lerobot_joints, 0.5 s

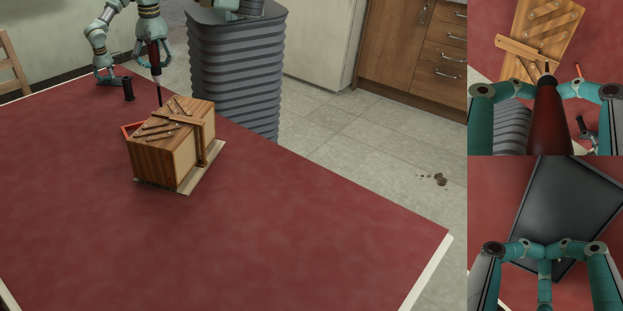R joints 79 24 -116 62 -107 75 143, 571 -234 4, -6 -9 -99, 57 82 -11, 0, tips 0 -8 132, 7 4 131, -7 3 131. L joints 121 68 -109 96 -123 123 -7, 449 459 348, 0 3 -100, 99 17 1, 25, tips 0 23 132, 18 -9 131, -17 -8 132. Torso joints 400. Base. Camera 634 1547 835, -29 -74 -61, -93 37 -1
{"right_j1.pos": 79.0, "right_j2.pos": 23.8, "right_j3.pos": -116.4, "right_j4.pos": 61.6, "right_j5.pos": -107.4, "right_j6.pos": 75.2, "right_j7.pos": 143.3, "right_grip.pos": 0, "right_thumb_x.pos": 0.0, "right_thumb_y.pos": -8.2, "right_thumb_z.pos": 131.6, "right_index_x.pos": 7.1, "right_index_y.pos": 3.5, "right_index_z.pos": 131.1, "right_middle_x.pos": -7.2, "right_middle_y.pos": 3.4, "right_middle_z.pos": 131.0, "left_j1.pos": 120.6, "left_j2.pos": 68.3, "left_j3.pos": -108.5, "left_j4.pos": 95.5, "left_j5.pos": -122.8, "left_j6.pos": 123.4, "left_j7.pos": -7.1, "left_grip.pos": 18, "left_thumb_x.pos": 0.0, "left_thumb_y.pos": 22.7, "left_thumb_z.pos": 131.5, "left_index_x.pos": 17.9, "left_index_y.pos": -9.0, "left_index_z.pos": 131.5, "left_middle_x.pos": -17.0, "left_middle_y.pos": -8.2, "left_middle_z.pos": 131.5, "t1.pos": 400.3, "forward.pos": 0.0, "left.pos": 0.0, "turn_left.pos": 0.0}

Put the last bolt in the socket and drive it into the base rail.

{"right_j1.pos": 84.5, "right_j2.pos": 25.8, "right_j3.pos": -115.0, "right_j4.pos": 68.3, "right_j5.pos": -104.4, "right_j6.pos": 80.0, "right_j7.pos": 139.4, "right_grip.pos": 0, "right_thumb_x.pos": 0.0, "right_thumb_y.pos": -6.3, "right_thumb_z.pos": 130.4, "right_index_x.pos": 4.1, "right_index_y.pos": 1.6, "right_index_z.pos": 129.1, "right_middle_x.pos": -4.4, "right_middle_y.pos": 2.5, "right_middle_z.pos": 129.4, "left_j1.pos": 114.6, "left_j2.pos": 59.5, "left_j3.pos": -101.6, "left_j4.pos": 104.3, "left_j5.pos": -120.3, "left_j6.pos": 120.2, "left_j7.pos": 12.5, "left_grip.pos": 7, "left_thumb_x.pos": 0.0, "left_thumb_y.pos": 6.6, "left_thumb_z.pos": 119.6, "left_index_x.pos": 0.0, "left_index_y.pos": 4.1, "left_index_z.pos": 115.5, "left_middle_x.pos": -3.0, "left_middle_y.pos": 0.8, "left_middle_z.pos": 120.5, "t1.pos": 400.4, "forward.pos": 0.1, "left.pos": 0.0, "turn_left.pos": 0.0}
